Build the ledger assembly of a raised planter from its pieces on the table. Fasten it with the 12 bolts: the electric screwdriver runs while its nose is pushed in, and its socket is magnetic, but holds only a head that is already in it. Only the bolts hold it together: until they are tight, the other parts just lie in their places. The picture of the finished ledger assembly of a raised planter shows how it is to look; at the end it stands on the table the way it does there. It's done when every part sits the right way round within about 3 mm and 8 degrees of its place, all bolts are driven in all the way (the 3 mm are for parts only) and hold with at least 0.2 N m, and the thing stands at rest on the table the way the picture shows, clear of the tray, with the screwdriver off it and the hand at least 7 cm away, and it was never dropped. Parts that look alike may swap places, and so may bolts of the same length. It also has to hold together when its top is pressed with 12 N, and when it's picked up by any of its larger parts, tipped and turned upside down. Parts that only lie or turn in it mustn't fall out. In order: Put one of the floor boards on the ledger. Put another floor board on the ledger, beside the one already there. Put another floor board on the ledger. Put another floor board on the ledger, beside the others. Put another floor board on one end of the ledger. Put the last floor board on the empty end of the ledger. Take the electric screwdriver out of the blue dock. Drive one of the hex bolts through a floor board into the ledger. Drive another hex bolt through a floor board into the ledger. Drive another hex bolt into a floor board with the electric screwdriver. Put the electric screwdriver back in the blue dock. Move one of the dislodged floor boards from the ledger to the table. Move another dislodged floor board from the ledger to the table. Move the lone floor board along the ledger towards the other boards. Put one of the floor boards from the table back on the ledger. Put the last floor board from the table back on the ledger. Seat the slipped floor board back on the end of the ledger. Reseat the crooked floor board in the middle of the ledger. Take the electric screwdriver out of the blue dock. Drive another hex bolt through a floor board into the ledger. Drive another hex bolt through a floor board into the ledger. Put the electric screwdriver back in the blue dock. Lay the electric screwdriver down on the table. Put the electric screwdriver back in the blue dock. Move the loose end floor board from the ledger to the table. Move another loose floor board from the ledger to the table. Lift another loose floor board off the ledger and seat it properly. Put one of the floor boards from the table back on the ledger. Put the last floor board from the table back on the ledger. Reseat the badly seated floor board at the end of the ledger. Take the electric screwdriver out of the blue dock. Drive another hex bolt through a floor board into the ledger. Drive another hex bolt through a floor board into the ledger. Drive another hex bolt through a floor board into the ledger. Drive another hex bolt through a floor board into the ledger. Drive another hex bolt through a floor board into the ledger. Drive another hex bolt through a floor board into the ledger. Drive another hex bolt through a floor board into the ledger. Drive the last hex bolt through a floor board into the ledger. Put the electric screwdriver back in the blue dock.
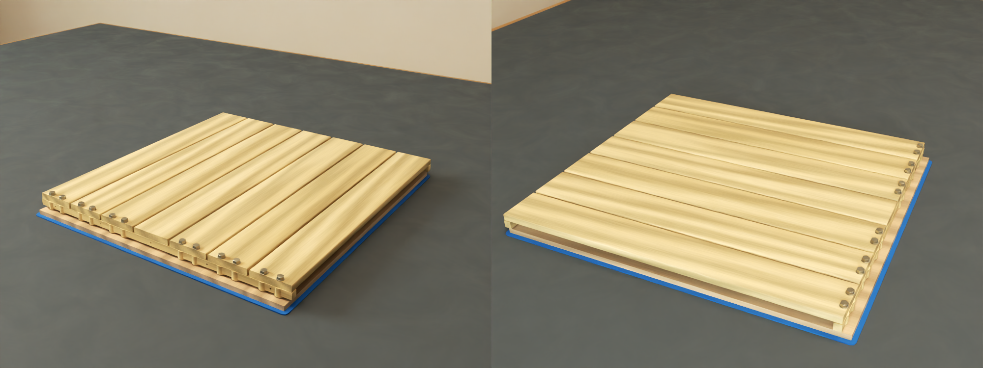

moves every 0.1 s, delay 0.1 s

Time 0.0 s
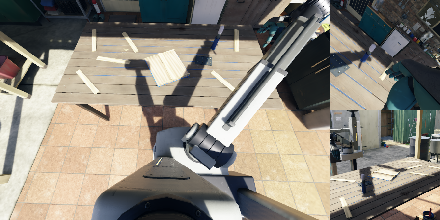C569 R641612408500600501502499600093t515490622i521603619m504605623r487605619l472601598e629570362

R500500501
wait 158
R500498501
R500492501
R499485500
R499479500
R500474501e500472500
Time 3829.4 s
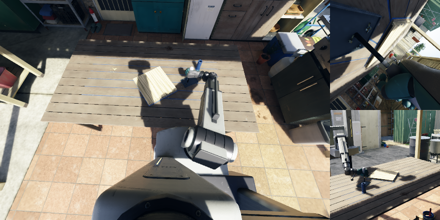C569 R547692420458506590411517457000t535565602i518532574m505529574r492526568l480527568e584670366

R503501500t499502499
hold
R503501501
hold
hold
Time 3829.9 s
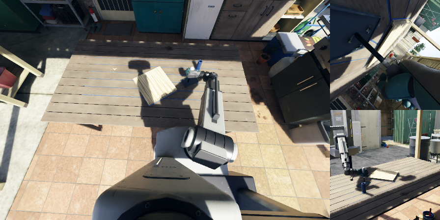C569 R548692420458506590411518457000t535565601i518532574m505529574r492526568l480527568e585669366

hold
hold
hold
hold
Rt499502500r501501488
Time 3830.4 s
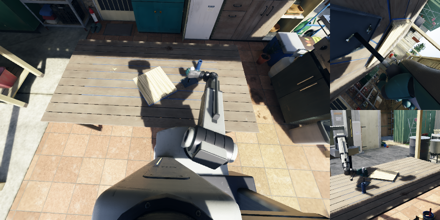C569 R548692420458506590411518457000t535565602i518532574m505529574r492526568l480527568e585669366

hold
hold
hold
Rr500501488
hold
hold
Rt498502498
hold
hold
Rt499502499r499501488l501500479
hold
hold
hold
hold
Rl502501479
hold
Rr500501488
hold
hold
Rl502501479
Rr501502488
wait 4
Rr500501488
hold
hold
Rr499501488
R499501500
hold
R498501500
R498501500
R498501500
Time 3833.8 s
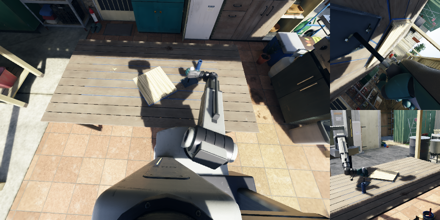C569 R547692420457506590411518457000t535565602i518532574m505529574r491526568l480527568e584669366

R500501500
R502501501
Rr500501488
hold
hold
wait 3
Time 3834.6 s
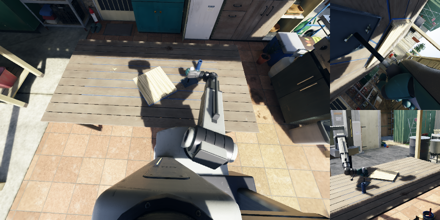C569 R547692420458506590411518457000t536565602i518532574m505529574r492526568l481527568e584669366

Rr501501488
hold
hold
hold
hold
Rr500501487
hold
hold
hold
Rr499501488
hold
hold
hold
hold
hold
hold
Rr500502488
hold
hold
hold
Rt499503499
hold
hold
Rr500501488
hold
hold
Rt499502498
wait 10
R501500500t499502500r501501488
R501499500
R501498501
R500497501t499502499
R501496501r500501488
R502496502
R503496502r499501488
R503496502
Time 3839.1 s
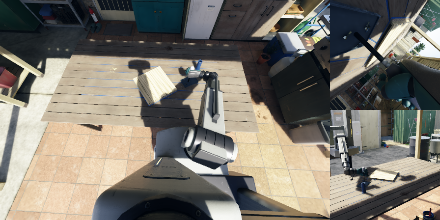C569 R547690420457505590411518457000t536565602i518532574m505529574r492526568l481527568e585668366

R503495502
R503495502t498502498
hold
R501499501
Rt499502499
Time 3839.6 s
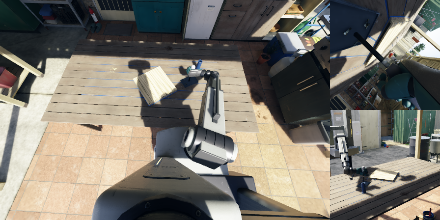C569 R549688421457505590411518457000t535565602i518532574m505529574r492526568l481527568e586667366

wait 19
Rl501500479
hold
hold
hold
Rl502501479
hold
hold
hold
hold
hold
hold
hold
hold
hold
hold
hold
hold
hold
hold
hold
hold
hold
hold
R501498500500498500500
R502496500500492500500
R502496500499488499500
R502499500499486499500
R502501499500485500500
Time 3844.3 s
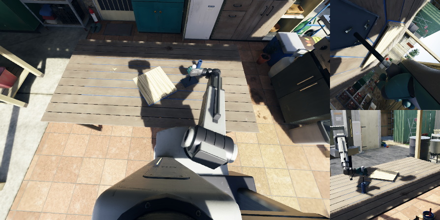C569 R549687420444505583419518444000t535565602i518532574m505529574r492526568l481527568e590666373

R502503499500486500500
R502504500499489500500
R501502500499494500500
hold
hold
